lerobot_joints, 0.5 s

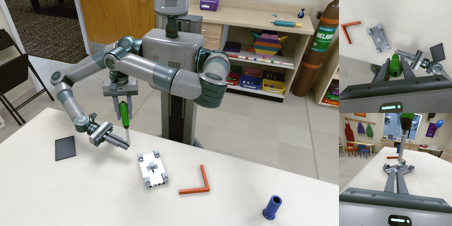R joints 48 58 -77 115 -31 28 -95, 485 -76 70, 7 98 -18, 100 -7 0, 8. L joints 103 10 -81 103 -75 98 -60, 494 -53 268, 0 0 -100, 43 -90 0, 36. Torso joints 613. Base. Camera 1135 379 889, -73 -27 -63, -35 94 1
{"right_j1.pos": 48.0, "right_j2.pos": 58.0, "right_j3.pos": -76.9, "right_j4.pos": 114.8, "right_j5.pos": -30.6, "right_j6.pos": 28.0, "right_j7.pos": -94.7, "right_grip.pos": 7, "left_j1.pos": 103.3, "left_j2.pos": 10.3, "left_j3.pos": -80.8, "left_j4.pos": 102.8, "left_j5.pos": -74.9, "left_j6.pos": 97.8, "left_j7.pos": -60.0, "left_grip.pos": 28, "t1.pos": 613.4, "forward.pos": 0.0, "left.pos": 0.0, "turn_left.pos": 0.0}

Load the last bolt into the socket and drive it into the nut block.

{"right_j1.pos": 73.5, "right_j2.pos": 48.8, "right_j3.pos": -96.0, "right_j4.pos": 115.5, "right_j5.pos": -51.1, "right_j6.pos": 28.2, "right_j7.pos": -65.7, "right_grip.pos": 7, "left_j1.pos": 99.2, "left_j2.pos": 23.7, "left_j3.pos": -81.8, "left_j4.pos": 106.9, "left_j5.pos": -78.6, "left_j6.pos": 98.4, "left_j7.pos": -70.0, "left_grip.pos": 21, "t1.pos": 614.5, "forward.pos": 0.0, "left.pos": 0.0, "turn_left.pos": 0.0}
